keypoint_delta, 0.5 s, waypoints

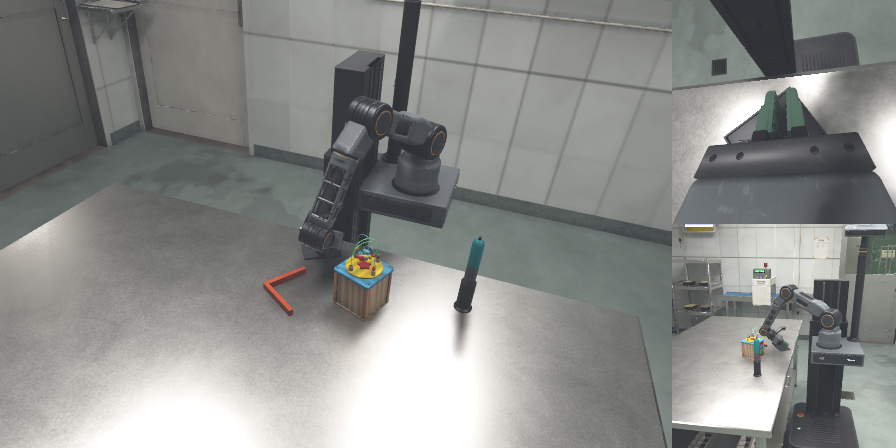R 28 843 1219, 25 59 77, 95 0 -30, 10. Base. Camera 872, 3 54 84, 100 -5 0

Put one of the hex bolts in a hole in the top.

R501507499509501498490501504
